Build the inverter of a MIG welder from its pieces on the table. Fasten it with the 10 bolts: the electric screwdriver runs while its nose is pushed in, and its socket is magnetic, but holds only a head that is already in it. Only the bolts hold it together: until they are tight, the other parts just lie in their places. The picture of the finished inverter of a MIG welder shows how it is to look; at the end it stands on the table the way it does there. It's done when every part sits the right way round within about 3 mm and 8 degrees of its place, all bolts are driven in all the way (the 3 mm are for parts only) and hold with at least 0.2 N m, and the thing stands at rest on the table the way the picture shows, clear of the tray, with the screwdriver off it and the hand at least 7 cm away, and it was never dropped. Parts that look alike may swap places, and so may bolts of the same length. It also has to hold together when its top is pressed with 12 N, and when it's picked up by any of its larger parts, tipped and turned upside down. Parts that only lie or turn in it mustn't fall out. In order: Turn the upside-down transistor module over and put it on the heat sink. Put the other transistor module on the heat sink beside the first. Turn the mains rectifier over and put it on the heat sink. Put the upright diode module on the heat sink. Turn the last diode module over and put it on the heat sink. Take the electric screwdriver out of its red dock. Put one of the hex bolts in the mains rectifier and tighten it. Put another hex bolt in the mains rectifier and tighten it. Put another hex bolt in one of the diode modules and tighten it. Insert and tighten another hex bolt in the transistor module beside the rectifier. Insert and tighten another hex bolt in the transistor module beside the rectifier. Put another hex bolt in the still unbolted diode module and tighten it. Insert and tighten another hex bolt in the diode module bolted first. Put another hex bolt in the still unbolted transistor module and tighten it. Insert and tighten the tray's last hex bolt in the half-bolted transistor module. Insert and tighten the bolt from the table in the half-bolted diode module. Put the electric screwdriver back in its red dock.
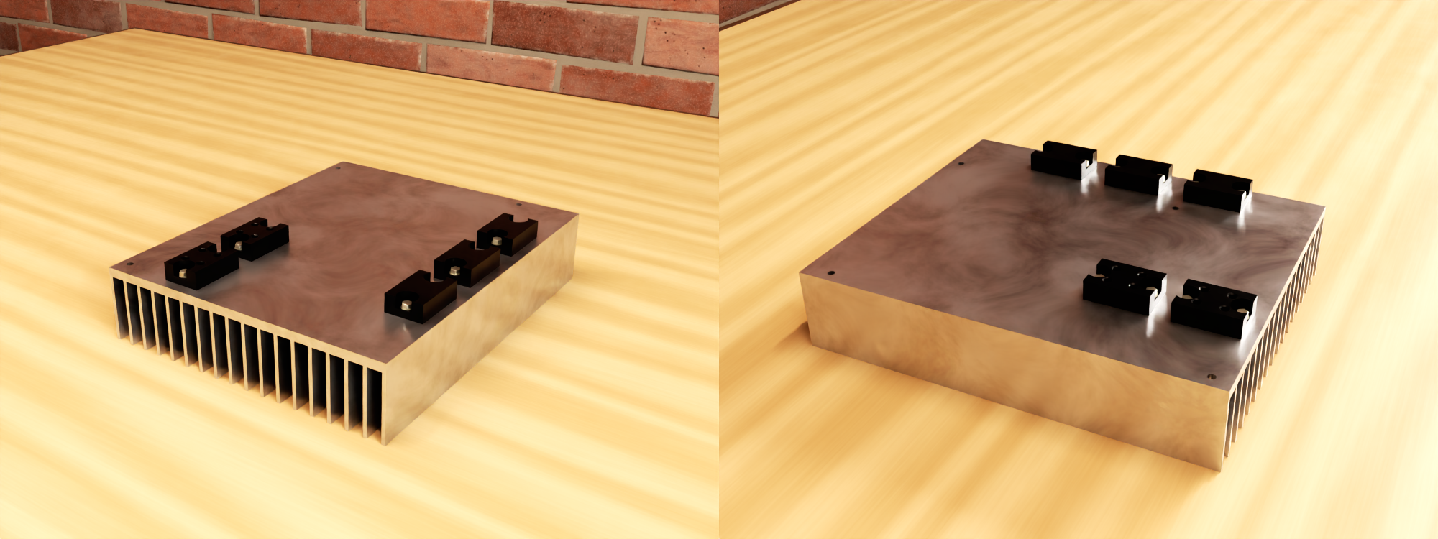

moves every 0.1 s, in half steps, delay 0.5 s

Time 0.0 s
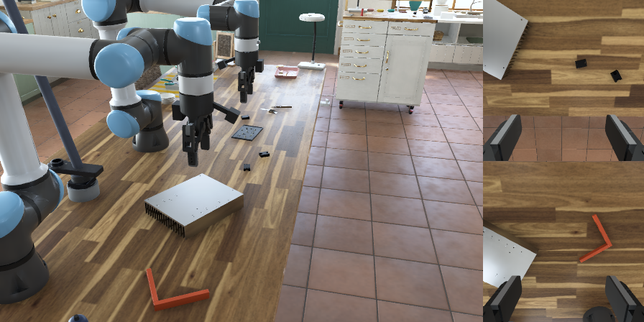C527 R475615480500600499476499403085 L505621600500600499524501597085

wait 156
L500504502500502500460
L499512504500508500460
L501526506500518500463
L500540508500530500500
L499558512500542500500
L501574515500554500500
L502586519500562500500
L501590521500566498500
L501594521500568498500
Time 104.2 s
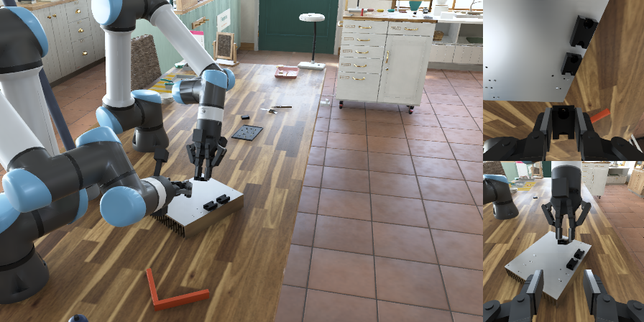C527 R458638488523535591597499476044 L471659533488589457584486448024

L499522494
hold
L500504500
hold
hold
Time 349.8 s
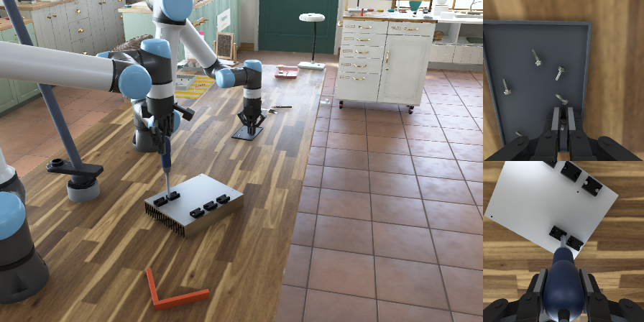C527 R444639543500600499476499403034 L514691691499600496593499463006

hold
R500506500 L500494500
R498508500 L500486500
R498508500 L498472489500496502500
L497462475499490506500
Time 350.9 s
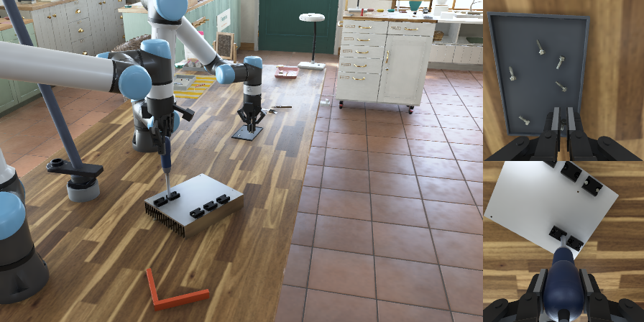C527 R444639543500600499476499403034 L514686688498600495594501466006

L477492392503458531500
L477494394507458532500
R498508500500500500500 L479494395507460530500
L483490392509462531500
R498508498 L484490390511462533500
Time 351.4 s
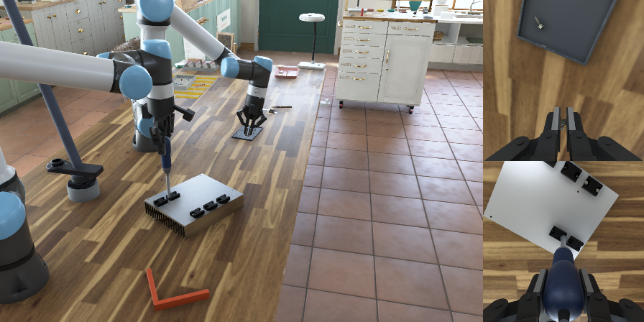C527 R444639543500600499476499403034 L509680662478597491597522500006

L481492391513462534500
L480494391515462534500
L480492391517464535500
L479494393517466535500
R498508500 L480496391519466535500
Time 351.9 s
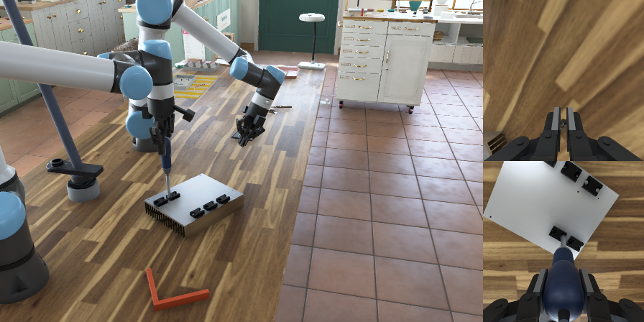C527 R444640543500600499476498403034 L502678633456588486580546537006

L482496389521468535500
L480492389523470536500
L480490389525472536500
L482488389525474536500
L480488389526474539500
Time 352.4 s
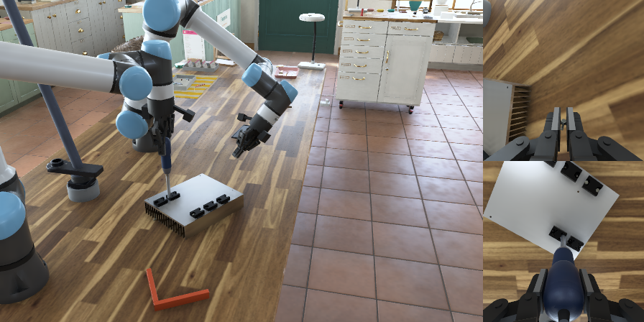C527 R444640543500600499476499403034 L497675603436574481546557568006

L478488388528476539500
L480490391529478537500
L481488391530480538500
L480492397529484537500
L477498403527486535500
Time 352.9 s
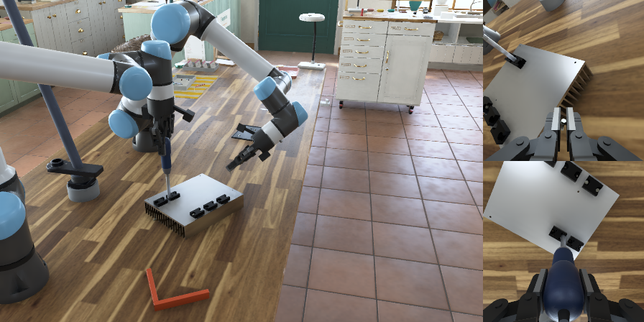C527 R444640543500600499476499403034 L491673573420556477508547588006

L474508422522488528500
L472516442516492522500
L475520466509494514500
L481516483
R500506500 L489510493
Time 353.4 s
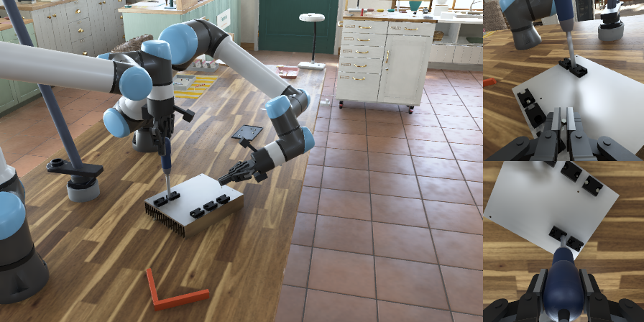C527 R444640543500600499476499403034 L485669544410534475479517596006

hold
hold
hold
hold
hold
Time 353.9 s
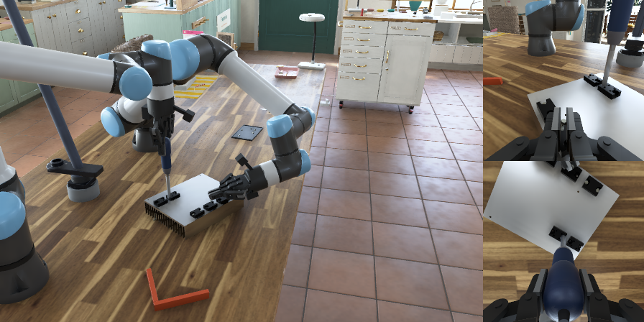C527 R444640543500600499476499403034 L478672531406523473472500596006

hold
hold
hold
hold
hold
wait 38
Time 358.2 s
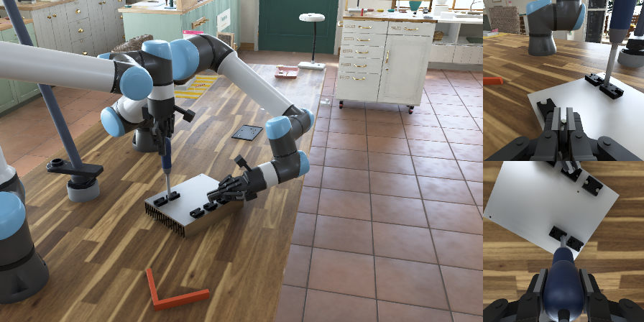C527 R444640543499600499476499403034 L478673530407523472472501596006

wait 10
R498504500 L498500500
R498498500 L493502496
R498488500 L488506491
R498472498 L490510492
R500460498 L493512494
R500466500 L497510497
R500482502 L500508500
R500490500 L502506500
L502504498
L501502496
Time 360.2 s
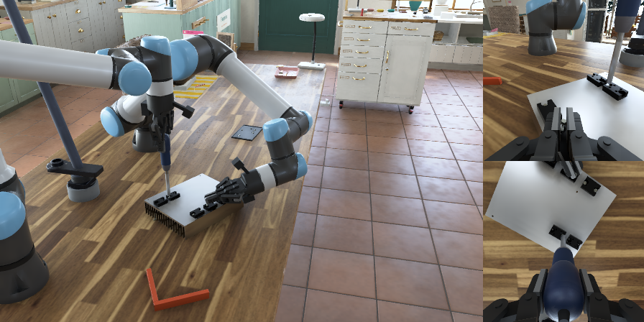C527 R444635543500600499476499403034 L476674529407522472472500596006

L498504498
hold
L496500501
L498500502
L498500502
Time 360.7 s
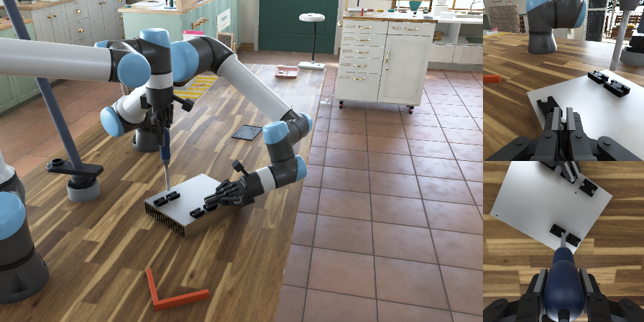C527 R444632543499600499476499403034 L476676529407522472472500596006

L500502502
L500502500
hold
hold
hold
hold
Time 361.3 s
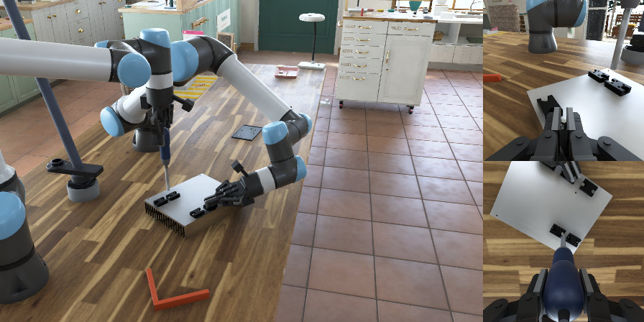C527 R444632543499600499476499403034 L476676529407523472472501596006

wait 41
L500502500500500500504
R505496497
R513494495
R527496488
R544500479
R565498467 L505498503
R579496460 L512492509
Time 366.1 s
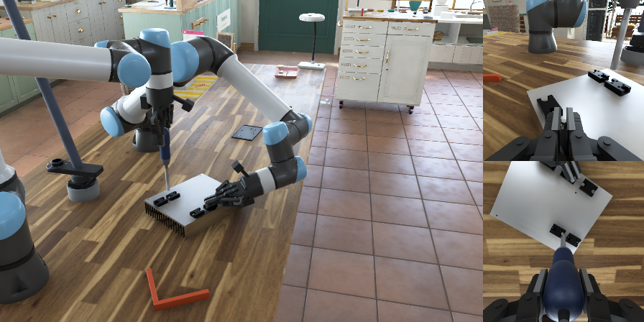C527 R444632543499600499476499403034 L476676529407522472472500596010

R583500457500500498500 L522486521503500497500
R581504459 L527484537507500495500
R565506467 L529488562514498491500
R550510477 L528494584521496488500
R530510486 L524496596524494485500
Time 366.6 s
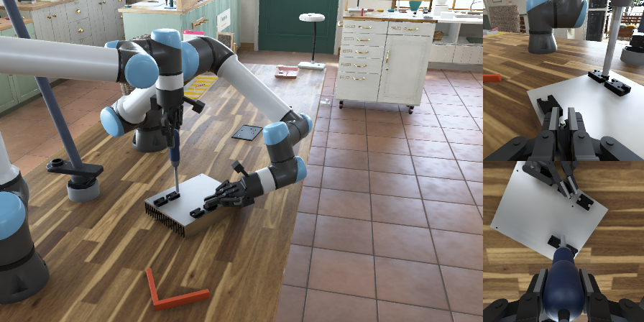C527 R453631538499600499476499403034 L476676529407522472472500596010

R513508495 L518502601526492483500
R504504499 L515502604527492481500
L513504605527492481500
L513504605527490481500
L514504602527490481500
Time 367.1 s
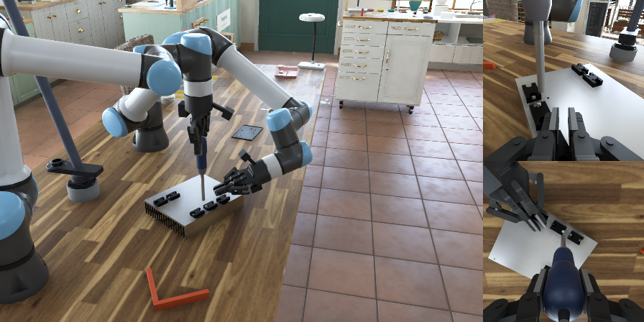C527 R472633528499600499476499403034 L483673542409530473470493595010

L518504602527490481500
L522502603525490481500
L522502603525488481500
L520504603525486481500
L518506602522486483500
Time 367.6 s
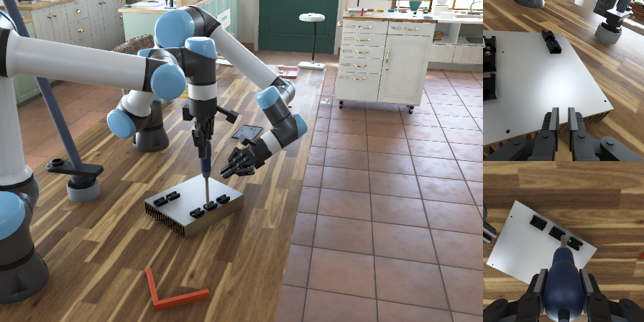C527 R474635528500600499476499403034 L487674570417550474458476588010

L520502603522486483500
L517502604523486481500
L516502610523486481500
L516502610521484480500
L520500611521482480500
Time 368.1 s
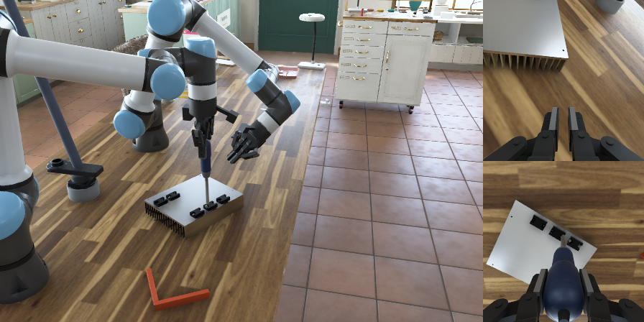C527 R474635528500600499476499403034 L493675599430568478443465575010

L521500605521482480500
L522500601519482480500
L521502599517484479500
L522506603517482479500
L520510603517480481500
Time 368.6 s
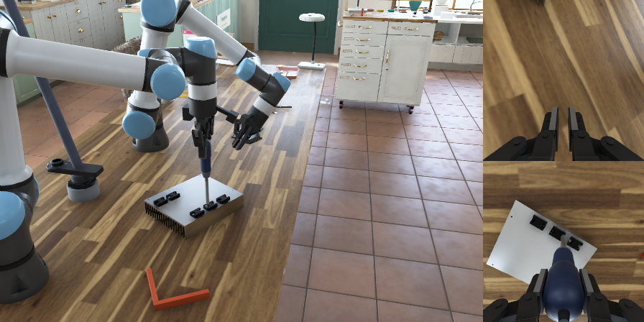C527 R474635528500600499476499403034 L498676628445582482427463557010

L520510603517480479500
L518506602515480479500
L517502606513480478500
L517500608513480478500
L515502606513478478500
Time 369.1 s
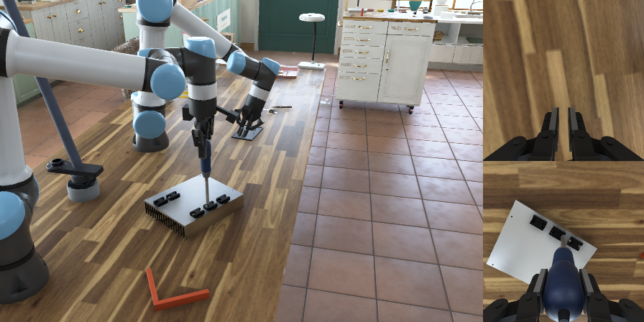C527 R474635528500600499476499403034 L503677656464593488412471537010

L517506596511480480500
L516510584508482481500
L515512569507486485500
L513514552505490489500
L508516528504496493500
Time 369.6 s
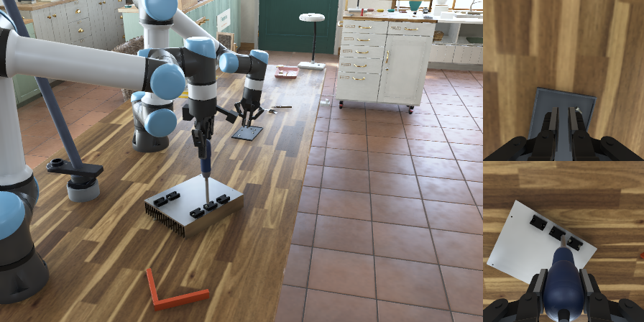C527 R474635528500600499476499403034 L508678685484599494402485516010

L504516511503498497500
L503512503
hold
hold
L500498500
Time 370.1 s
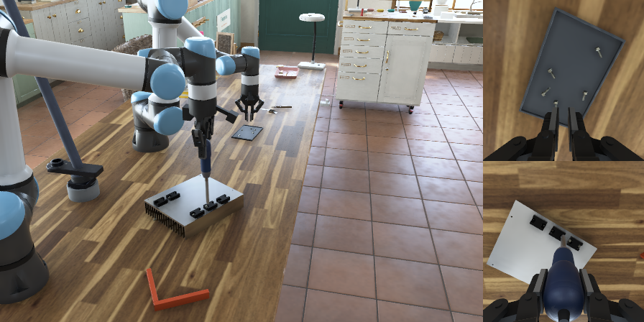C527 R474635528500600499476499403034 L512681706499600499400499499010

hold
hold
hold
hold
hold
hold
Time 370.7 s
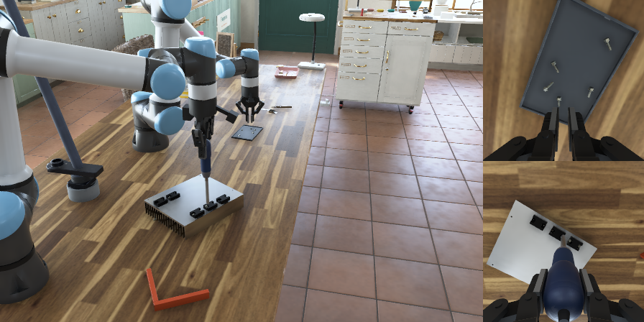C527 R474635528500600499476499403034 L513683707501600500400501498010

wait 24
L500500500500500500496
R495500503 L498504498
R490504506 L500508492
R493506505 L502516484
R498508502 L501524476
R498508502 L499526477
R500508500 L499522487
R502506500 L501516496
R502504500 L500510498
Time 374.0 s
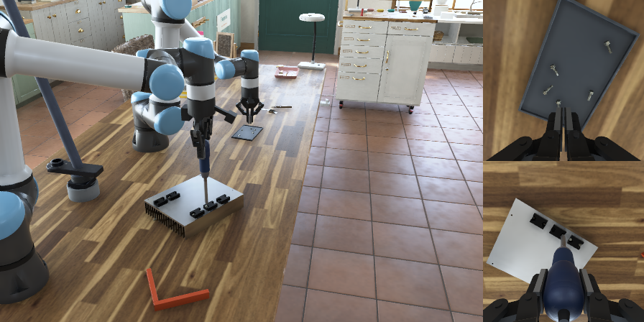C527 R473635528500600499476499403034 L513684706501600500400501499002

L499506504
R502502500 L500502510
R504504501 L499498512
R502506498 L500496510500500500508
R500506498 L500490508
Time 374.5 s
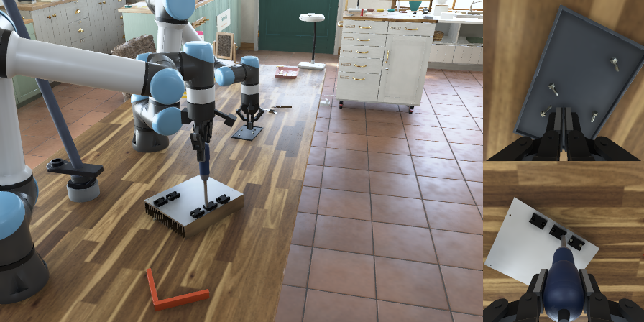C527 R473637528500600499476499403034 L513690702501600500400501499002

R500506500 L501482504
R500508500 L503474515504494501500
R500510500 L504470530506488501500
L504476530506490499500
L503486521504492499500
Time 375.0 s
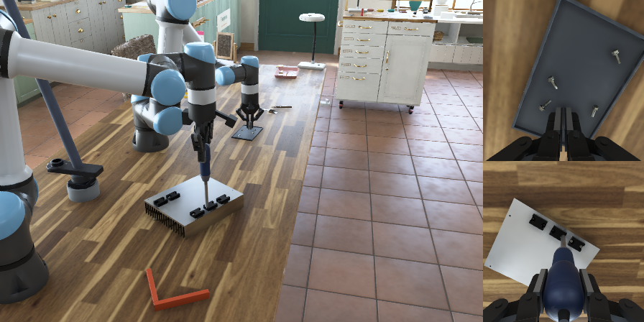C527 R473638528500600499476499403034 L513690705501600500400501498011

R498506500 L501496513502494500500
L499500506
hold
L500500500
hold
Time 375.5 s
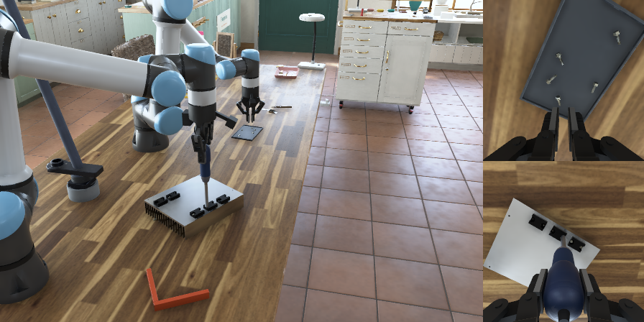C527 R474639528500600499476499403034 L513683710501600504400501492010

hold
hold
hold
hold
hold
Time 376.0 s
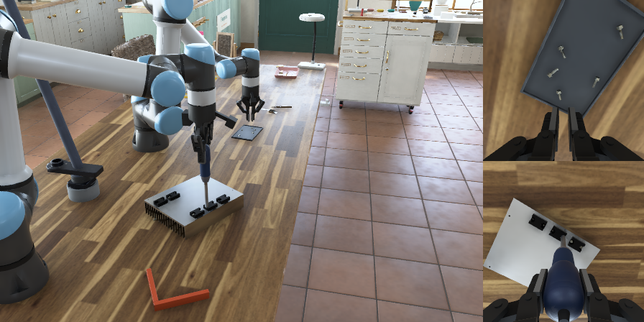C527 R473639528500600499476499403034 L513683711501600504401501490010

hold
hold
hold
hold
hold
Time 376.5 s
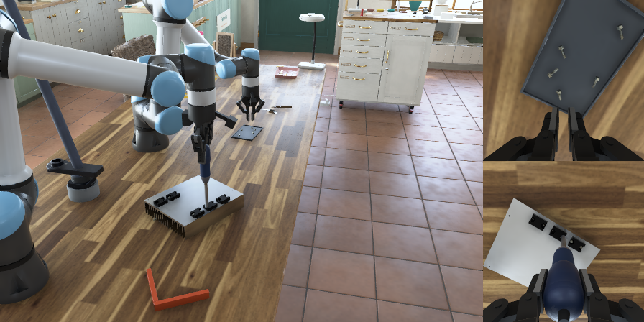C527 R473639528500600499476499403034 L513683711500600504401501490010

hold
hold
hold
hold
hold
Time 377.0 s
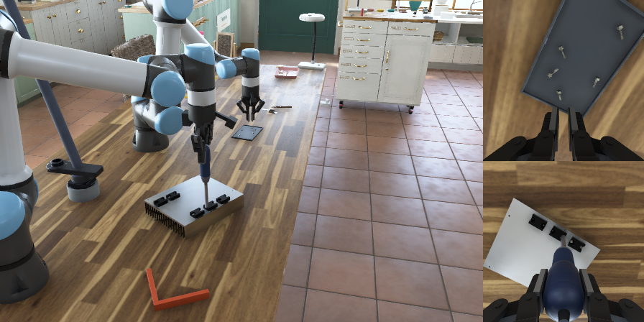C527 R473639528500600499476499403034 L513683711500600504401501490010

hold
hold
hold
hold
hold
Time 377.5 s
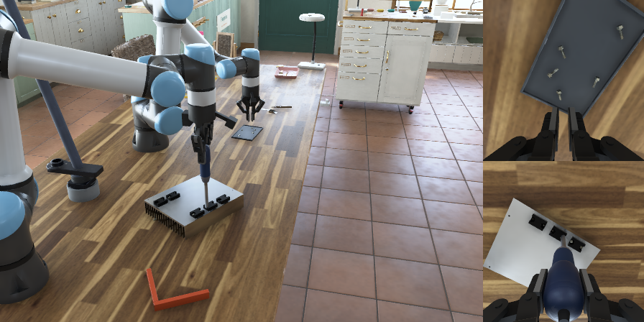C527 R473639528500600499476499403034 L513683711501600504401501490010

L501504494500496500500
R498506500 L505510487500488500500
R498508500 L508516483500482500500
L508516481500482500500
L508516483500486500500
L507520487
L504520493
L501514496
R500506500 L500510498
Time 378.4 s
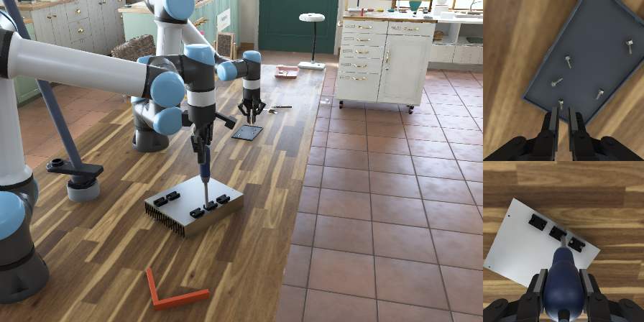C527 R473639528500600499476499403034 L515686709500600504402501480010

L500506500
L500504502
R498508502 L500504502
hold
R498506500
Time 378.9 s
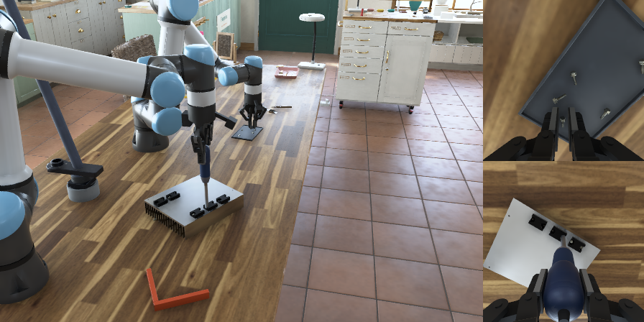C527 R473639528500600499476499403034 L516690706500600504403500476010

L500500500500500500497
hold
hold
L500500500500500500504
hold
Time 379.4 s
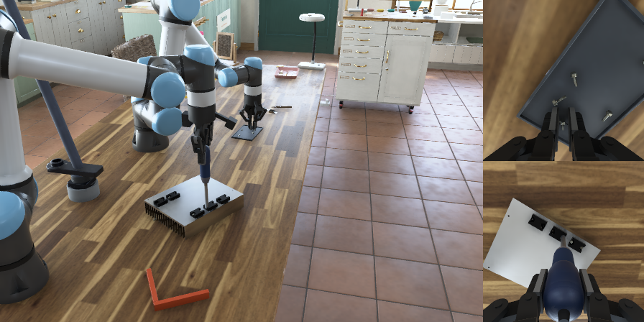C527 R473640529500600498476498403034 L516691706500600504403501476010

hold
L500500500500500500507
hold
hold
hold
